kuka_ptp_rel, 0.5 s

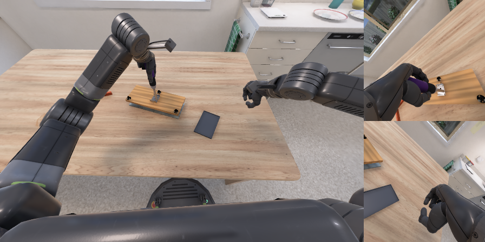R joints 112 76 -110 129 59 -64 61, 433 -299 162, -1 0 -100, 100 0 -1, 1, tips 17 35 106, 18 59 107, 6 43 74, -10 40 66, -21 39 60. L joints 72 20 -48 95 36 -104 45, 566 99 208, -5 6 -100, -100 2 5, 23, tips 14 -26 124, 23 -63 125, 6 -64 125, -10 -43 56, -22 -42 51. Torso joints 245. Base. Head -3 53. Camera 107 -6 560, 53 -3 -85, -6 -100 0

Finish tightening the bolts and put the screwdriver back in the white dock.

R: PTP_REL {A1 -0.01, A2 -0.13, A3 0.00, A4 -0.15, A5 0.07, A6 0.02, A7 -0.03}
L: PTP_REL {A1 -1.64, A2 0.20, A3 -0.64, A4 0.13, A5 -1.03, A6 1.46, A7 0.32}
L: GRIP(7.6)
L: SET_thumb({thumb_x 0.9, thumb_y -4.0, thumb_z -2.0})
L: SET_index({index_x 0.0, index_y 1.0, index_z 0.0})
L: SET_middle({middle_x -1.0, middle_y 2.0, middle_z -1.0})
